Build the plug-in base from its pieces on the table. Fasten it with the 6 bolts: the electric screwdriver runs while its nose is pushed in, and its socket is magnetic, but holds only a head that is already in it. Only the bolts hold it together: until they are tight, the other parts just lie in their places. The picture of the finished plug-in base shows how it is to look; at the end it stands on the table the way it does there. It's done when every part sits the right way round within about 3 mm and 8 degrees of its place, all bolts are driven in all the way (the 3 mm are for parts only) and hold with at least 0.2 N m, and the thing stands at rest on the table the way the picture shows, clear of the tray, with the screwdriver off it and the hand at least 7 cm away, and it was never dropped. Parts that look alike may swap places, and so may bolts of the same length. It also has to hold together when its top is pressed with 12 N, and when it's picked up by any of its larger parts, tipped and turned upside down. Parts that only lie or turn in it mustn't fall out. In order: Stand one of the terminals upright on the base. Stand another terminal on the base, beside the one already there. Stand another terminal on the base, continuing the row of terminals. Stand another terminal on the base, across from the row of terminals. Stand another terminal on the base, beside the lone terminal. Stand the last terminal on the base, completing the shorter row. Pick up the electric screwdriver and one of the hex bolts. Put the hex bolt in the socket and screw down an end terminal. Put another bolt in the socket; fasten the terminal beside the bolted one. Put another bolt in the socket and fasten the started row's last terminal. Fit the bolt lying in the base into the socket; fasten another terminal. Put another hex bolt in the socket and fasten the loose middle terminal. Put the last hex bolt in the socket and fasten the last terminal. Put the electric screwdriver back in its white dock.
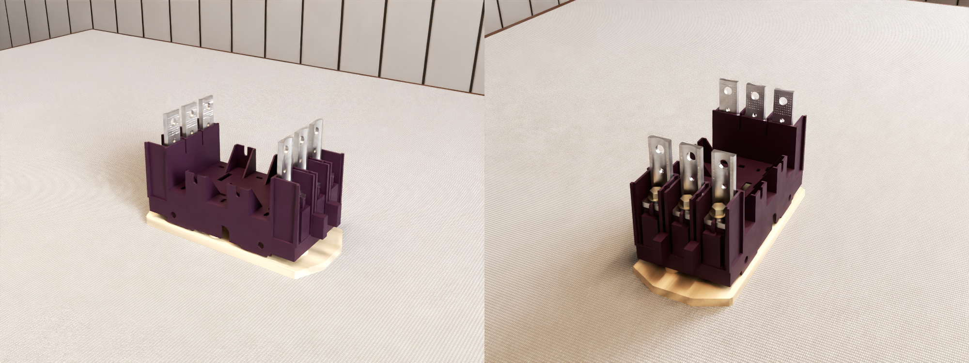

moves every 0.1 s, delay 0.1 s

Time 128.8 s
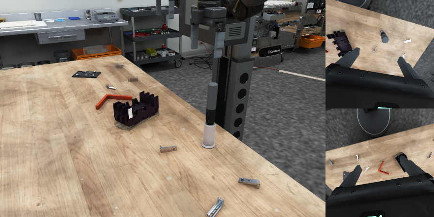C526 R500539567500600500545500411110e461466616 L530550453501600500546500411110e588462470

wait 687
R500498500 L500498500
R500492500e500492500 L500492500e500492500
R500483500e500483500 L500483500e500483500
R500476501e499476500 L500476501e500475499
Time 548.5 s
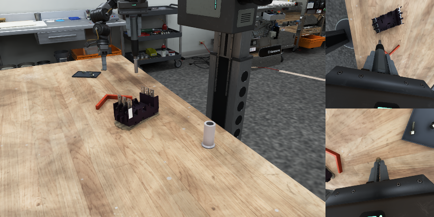C526 R419616612506592461460538583005e434525691 L469552527500600500404500471029e524467502

R529490454483482508500
R529491456483483508500
R529491456482483509500
R528491457482483510500
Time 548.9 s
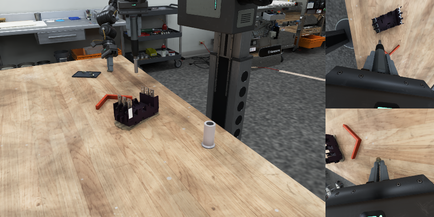C526 R431612593510581442436550559005e433530689 L469552527500600500404500471029e524467502

R528491456482484512500
R528490456482486513500e497517485
R528490456482487513500
R527489456481487514500
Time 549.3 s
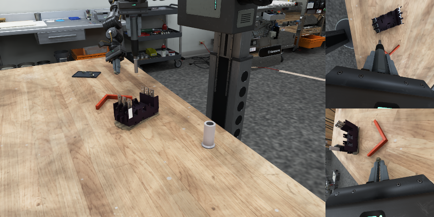C526 R442607574512566425417548529005e432537682 L469552527500600500404500471029e524467502

R527488457481488514500
R527487457482489515500
R527487457482490516500
R527487458481491516500e504528472
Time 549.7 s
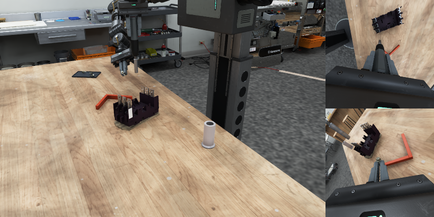C526 R454602556514547413406533502005e432548673 L469552527500600500404500471029e524467502

R527489459482493516500
R526491461484494515500
R522493464487496512500
R517495466489498509500
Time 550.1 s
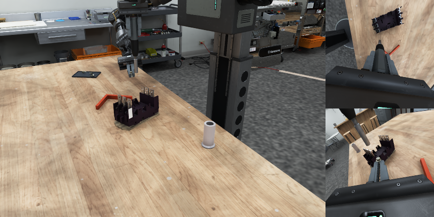C526 R465598539516528405401510486005e435560660 L469552527500600500404500471029e524467502

R513498471493499506500
R508500477496499504500
R504501486
R503500492
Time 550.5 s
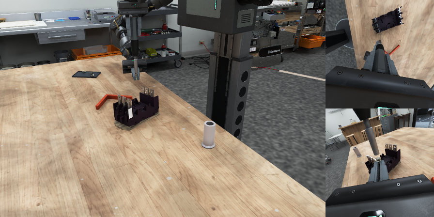C526 R469597527516520403401501484005e438565651 L469552527500600500404500471029e524467502

R502500496
hold
hold
hold
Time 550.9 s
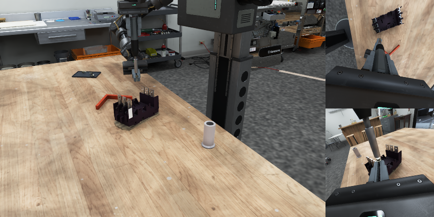C526 R470597526516520403401501484005e438566650 L469552527500600500404500471029e524467502

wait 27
L501499499
L501502497
L502505495
L502506496
L501505499
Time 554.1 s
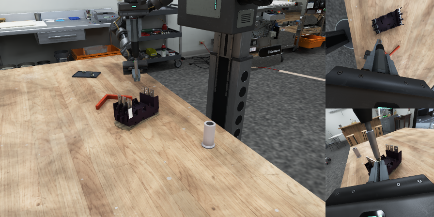C526 R470597526516520403401501484005e438566650 L470554526500600500404500471029e525468500

L500506500
L500507501
hold
hold
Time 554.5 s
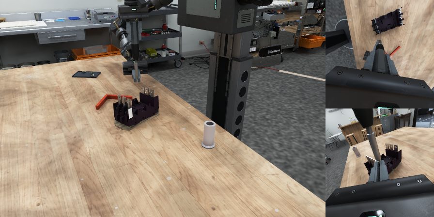C526 R470598526516521404401501484005e438566650 L469556526500600500404500471029e524469500

hold
hold
L501501500
hold
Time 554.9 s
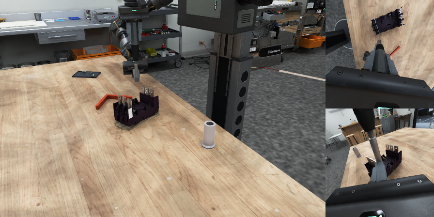C526 R470597526516520403401501484000e438566650 L470556526500600500404500471029e524470500

L500499500
hold
hold
L501499501
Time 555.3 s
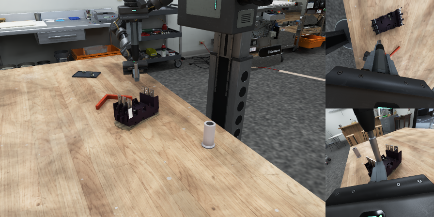C526 R470597526516520403401501484000e438566650 L470556525500600500404500471029e524470500

hold
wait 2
L500500501
hold
hold
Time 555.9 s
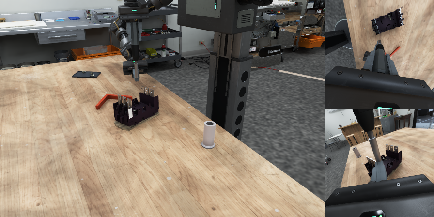C526 R470597526516520403401501484000e438566650 L470556526500600499404500471029e524470500

hold
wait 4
L501499501
L501498501
hold
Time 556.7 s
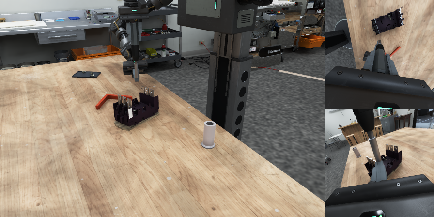C526 R470597526516520403401501484000e438566650 L470556526500600499404500471029e524470500

hold
hold
hold
hold
hold
hold
L500498500
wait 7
L501498500
hold
hold
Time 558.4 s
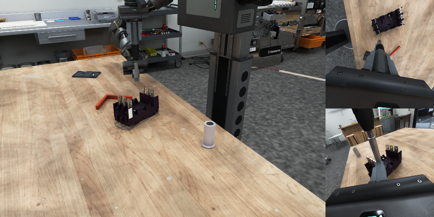C526 R470597526516520403401501484000e438566650 L470556526500600500404500471029e524470500

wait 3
L500498501
L500497501
L500496502
L500495503
L499495504
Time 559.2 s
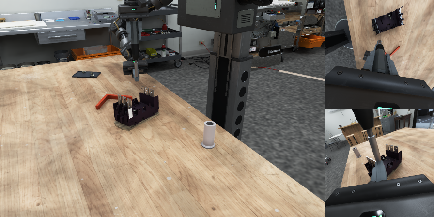C526 R470597526516520403401501484000e438566650 L470555526500600500404500471029e524469501

L499496503
L500497502
hold
hold
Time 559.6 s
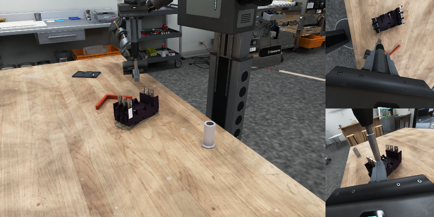C526 R470597526516520403401501484000e438566650 L469554527500600500404500471029e524469501

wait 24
R501500500500500500522
hold
hold
hold
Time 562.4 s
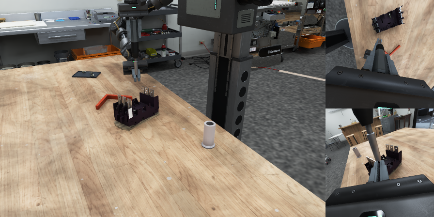C526 R470597526516520403401501484019e438566650 L469554527500600500404500471029e524469501

hold
hold
R500499503
R499498507
R498497512
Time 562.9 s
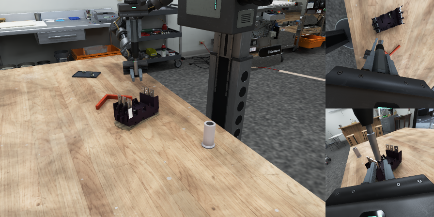C526 R470597527516520403401501484022e438565651 L469554527500600500404500471029e524469501

R497496517 L500499499
R498495517502500499478 L499499495
R498494515505500497500 L499499488
R498494506509500495500 L498499479
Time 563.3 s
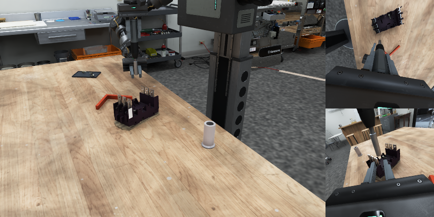C526 R469595534516523404401503484022e436562657 L469554525500600500404500471029e524469500

R499494495513501493500 L496499470
R500494485518501491500 L495498462
R501493478523502489500 L495498456
R500494474526504488500 L494497453
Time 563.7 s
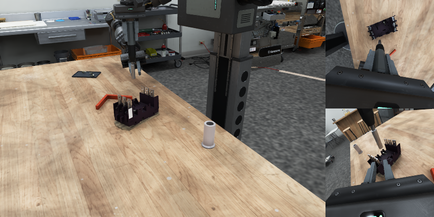C526 R468593529519544412403520489006e430552647 L467554510500600500404500471029e526470496

R500498474528505488500 L493497451
R500503474528507488500 L493497453
R500509474529508489500e503463430 L493499458
R501516475529509490500 L494500466
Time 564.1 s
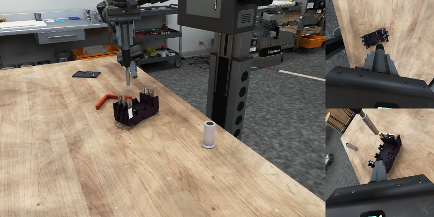C526 R468594517522571433408537510000e427536620 L464553490500600500404501471029e526472495

R500521476528509492500 L496502474
R501524478526509493500 L499505483
R502523480523509494500 L501510492
R503522484518507496500 L501513497
